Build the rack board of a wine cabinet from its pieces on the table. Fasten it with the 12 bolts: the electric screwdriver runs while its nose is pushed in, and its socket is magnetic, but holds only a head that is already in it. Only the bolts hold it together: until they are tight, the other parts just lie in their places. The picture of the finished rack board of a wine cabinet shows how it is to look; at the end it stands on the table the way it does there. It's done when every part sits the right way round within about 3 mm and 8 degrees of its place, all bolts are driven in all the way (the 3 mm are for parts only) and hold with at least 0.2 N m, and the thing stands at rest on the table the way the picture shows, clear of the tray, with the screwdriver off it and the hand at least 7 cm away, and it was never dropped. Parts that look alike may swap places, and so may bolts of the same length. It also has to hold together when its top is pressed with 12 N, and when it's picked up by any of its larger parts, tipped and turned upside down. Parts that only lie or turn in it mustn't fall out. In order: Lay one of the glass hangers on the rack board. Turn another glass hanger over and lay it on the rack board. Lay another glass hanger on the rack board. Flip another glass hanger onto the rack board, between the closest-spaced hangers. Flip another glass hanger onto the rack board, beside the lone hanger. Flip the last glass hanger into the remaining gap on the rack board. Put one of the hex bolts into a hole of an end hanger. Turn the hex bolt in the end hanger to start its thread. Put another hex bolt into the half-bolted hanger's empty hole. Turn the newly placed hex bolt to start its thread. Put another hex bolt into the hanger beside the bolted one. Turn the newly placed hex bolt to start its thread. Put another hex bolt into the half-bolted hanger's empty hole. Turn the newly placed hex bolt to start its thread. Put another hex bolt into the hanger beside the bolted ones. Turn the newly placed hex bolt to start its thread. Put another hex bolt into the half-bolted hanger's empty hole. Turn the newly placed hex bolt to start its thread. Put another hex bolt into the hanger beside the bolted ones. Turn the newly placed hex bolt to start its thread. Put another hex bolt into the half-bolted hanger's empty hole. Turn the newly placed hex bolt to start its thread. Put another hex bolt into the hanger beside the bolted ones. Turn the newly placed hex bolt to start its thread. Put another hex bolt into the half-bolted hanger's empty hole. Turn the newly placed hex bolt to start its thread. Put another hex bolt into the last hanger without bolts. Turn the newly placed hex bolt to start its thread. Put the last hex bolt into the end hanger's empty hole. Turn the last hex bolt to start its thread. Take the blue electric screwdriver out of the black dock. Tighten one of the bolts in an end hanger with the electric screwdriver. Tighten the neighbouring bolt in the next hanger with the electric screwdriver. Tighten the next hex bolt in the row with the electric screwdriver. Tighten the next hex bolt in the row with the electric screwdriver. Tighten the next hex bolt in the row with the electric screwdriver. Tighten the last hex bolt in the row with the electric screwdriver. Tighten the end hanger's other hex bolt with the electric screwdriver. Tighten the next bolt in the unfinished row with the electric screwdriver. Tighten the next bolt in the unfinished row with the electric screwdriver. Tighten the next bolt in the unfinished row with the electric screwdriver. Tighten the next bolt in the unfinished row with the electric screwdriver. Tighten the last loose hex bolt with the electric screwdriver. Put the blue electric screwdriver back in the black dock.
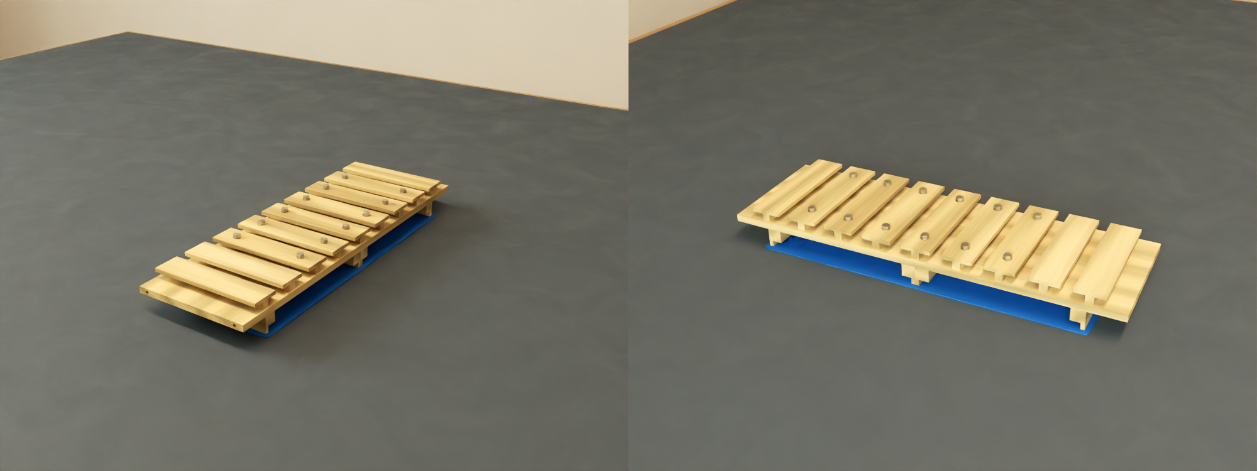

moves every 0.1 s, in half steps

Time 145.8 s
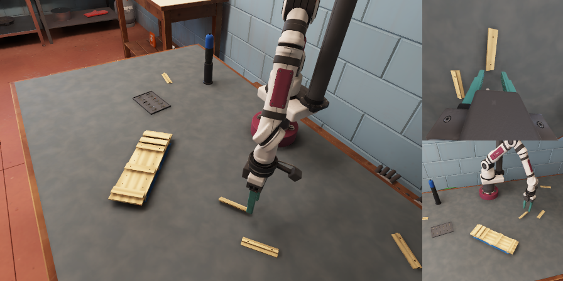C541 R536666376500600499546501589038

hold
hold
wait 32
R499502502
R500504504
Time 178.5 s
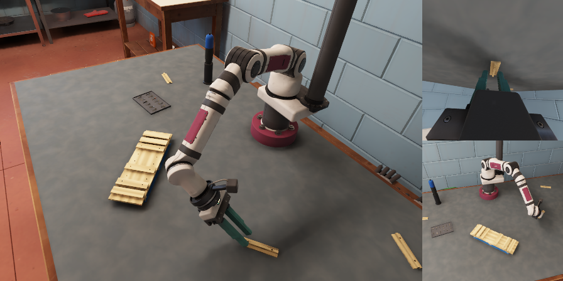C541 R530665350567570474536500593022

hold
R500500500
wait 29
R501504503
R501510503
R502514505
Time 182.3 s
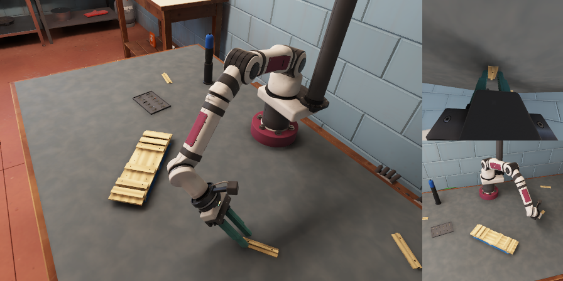C541 R531669351566570473537500593022

R500504500
R500504500
hold
R500500500500500500478
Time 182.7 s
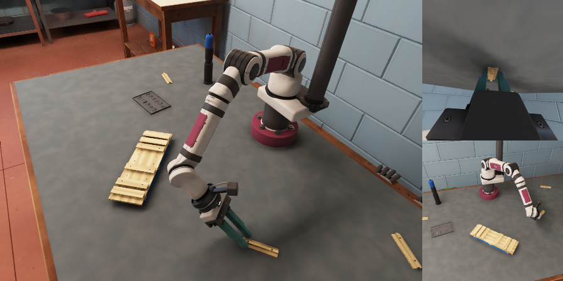C541 R531669351566570473537500593022

hold
hold
hold
hold
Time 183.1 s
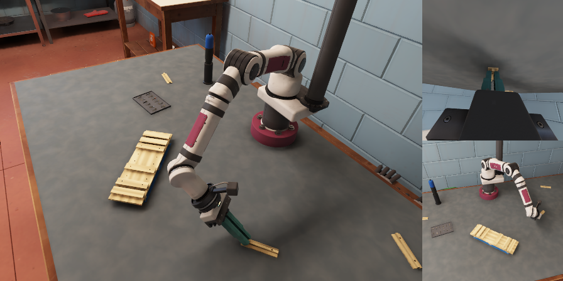C541 R531669351566570473537500593005

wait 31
R500496500
R500488500
R500474500
R500458500
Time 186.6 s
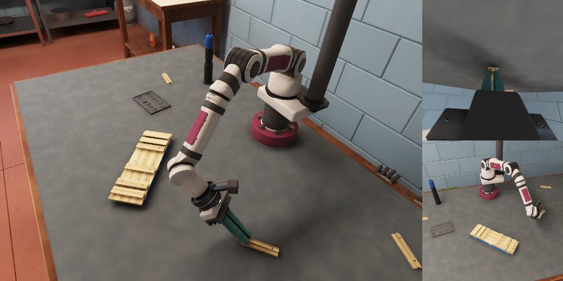C541 R530667351566570473537500593005

R499438502503500503500
R499424504508502512500
R497424507515504523500
R496432509522506532500
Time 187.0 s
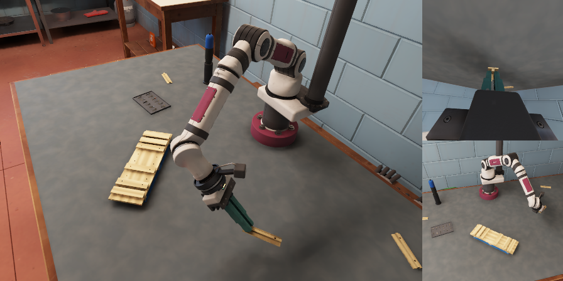C541 R530653352559577475540499592005

R495450513529510541500
R492468516535512548500
R491482518537512553500
R489492517537512555500
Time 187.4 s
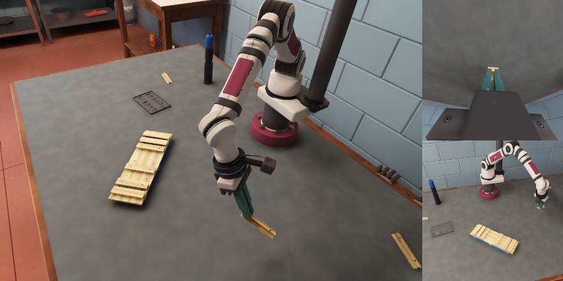C541 R528645355530595491548493588005

R489498517537512555500
R489500517537514555500
R487500517536514557500
R487500517534512556500
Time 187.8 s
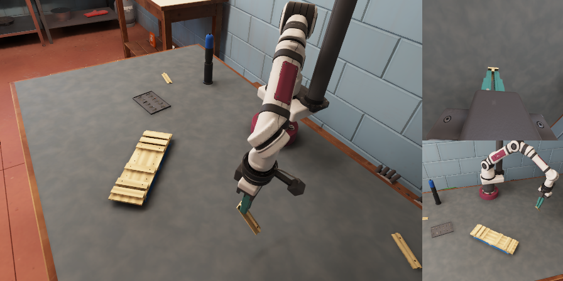C541 R526645359493599515559492580005

R490502515535512554500
R490506515535514554500
R491510513532512551500
R493514512528510543500
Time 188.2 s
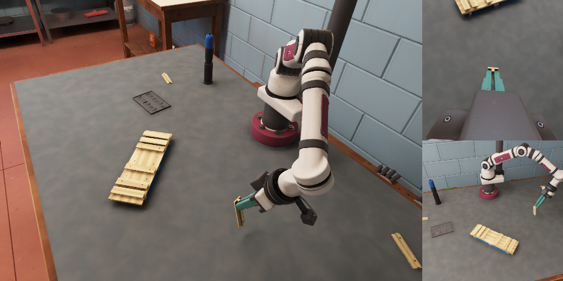C541 R524645362462584539568497573005

R496520509520506531500
R498524506514504520500
R499522504
R500518500
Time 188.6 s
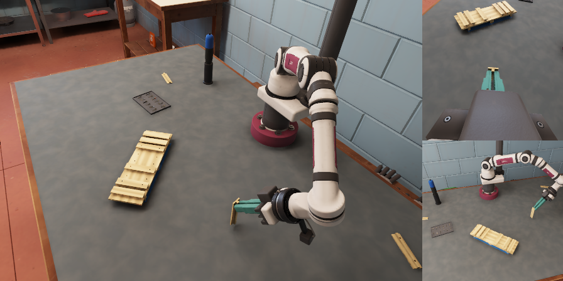C541 R523649364450572549571501571005

R500512500500500500500
hold
hold
hold
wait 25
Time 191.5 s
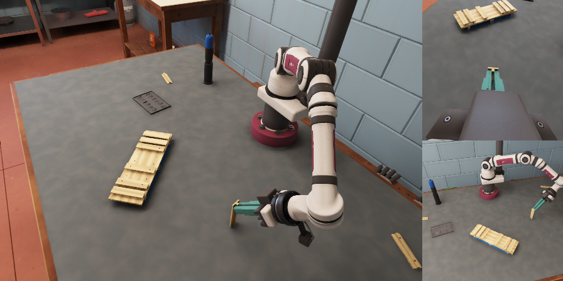C541 R523651364451572549571501571005

R500504500
R500506500
hold
R500500500499500502540
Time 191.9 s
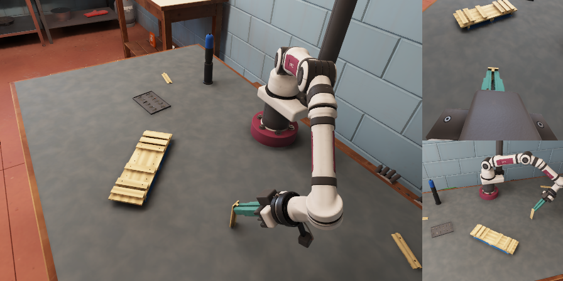C541 R523651364450572549571501571005

R500500500499500502540
R500500500500500500535
hold
hold
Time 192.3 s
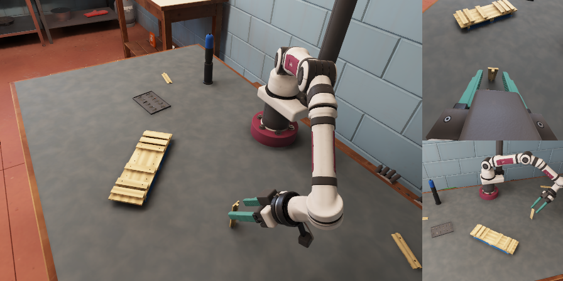C541 R523651364450572549571501571046

hold
R498500499499500497500
R498498499491500490500
R497496501481500482500
R497494501472500472500
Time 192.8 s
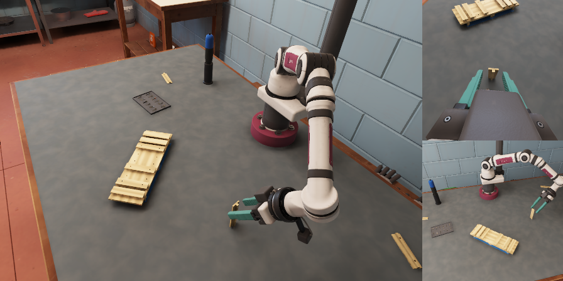C541 R523651364455578544571501571046

R497492501464500465500
R499490502459500461500
R499490502456500457500
R499490502457500456500
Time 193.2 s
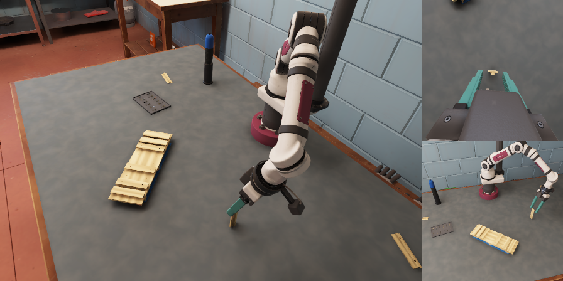C541 R523650364478595520571501571046

R499490502458500454500
R499492502458500454500
R499494502457500456500
R499496502457500456500
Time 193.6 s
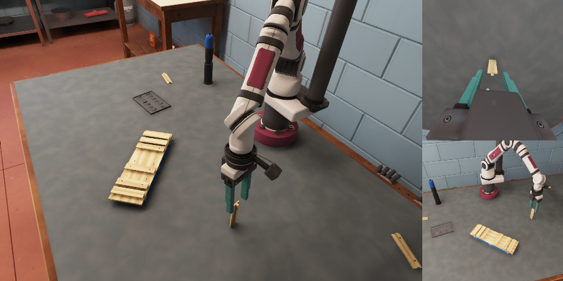C541 R523649365510599491570500571046

R499496502455500455500
R499496502455500455500
R497496501455500455500
R498498499457500456500
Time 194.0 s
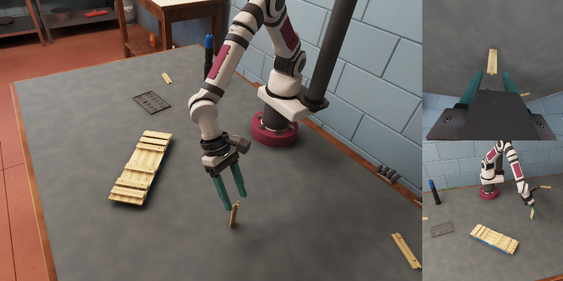C541 R523648365539584462570499571046

R498498499455500455500
R498500499455500455500
R497500501454500457500
R497502501456500457500
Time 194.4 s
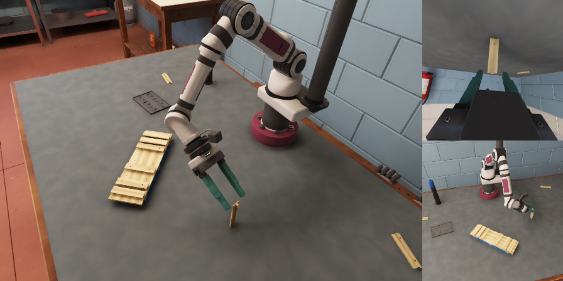C541 R522648365561552440570499571046

R497502503456500457500
R497504503458500458500
R499504504463500462500
R499502502469500469500
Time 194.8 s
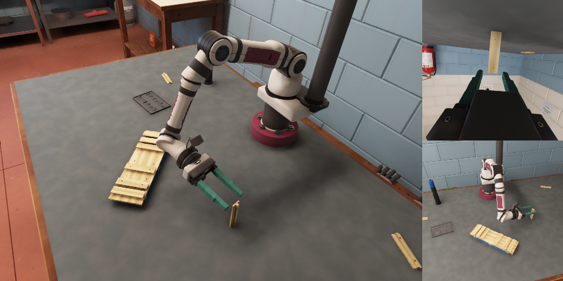C541 R522648365571514431570499571046

R499500502477500476500
R499500502488500487500
hold
hold
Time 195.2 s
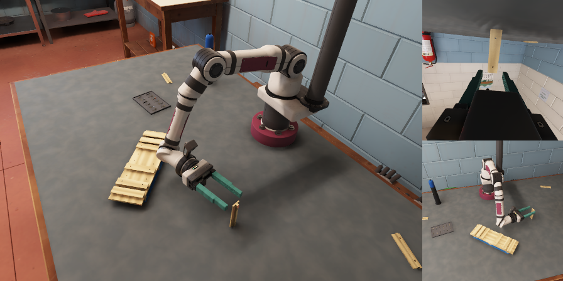C541 R521648366571499430570499571046

hold
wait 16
R501500498
R505502493500502500500
R509502488
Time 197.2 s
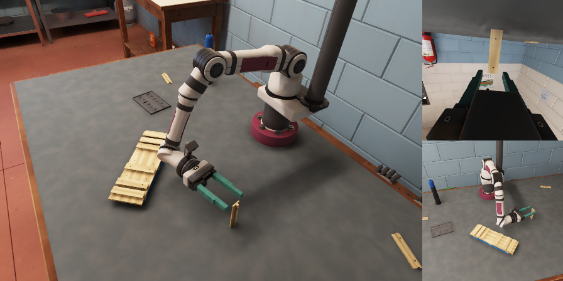C541 R522648365571499429571499571046

R508500490500502500500
R505498493
R503500497
R503500497
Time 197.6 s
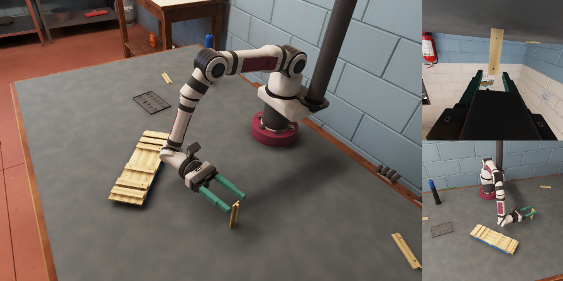C541 R523648364570499429571499570046

hold
hold
R500500500500500500473
hold
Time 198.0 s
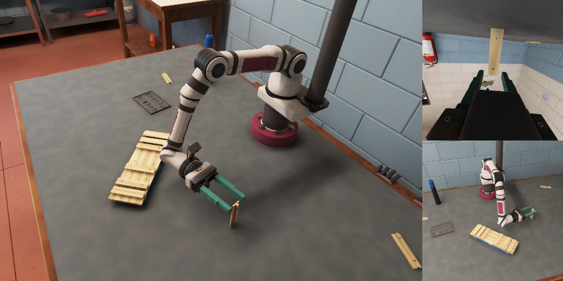C541 R523648363570499429571499570034

hold
hold
R500500500500500500492
hold
hold
R500500500500500500504
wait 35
R500498500
R500490500
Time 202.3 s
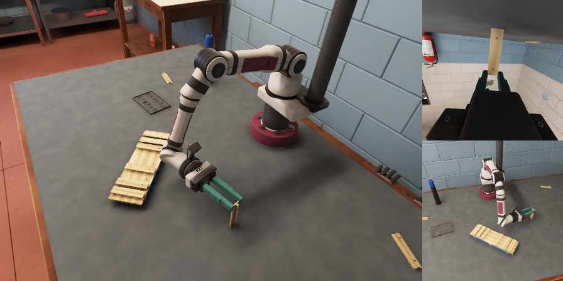C541 R523648363570499429571499570022

R499482502501500503500
R492474505502498505500
R480468512506496513500
R464470521512492524500
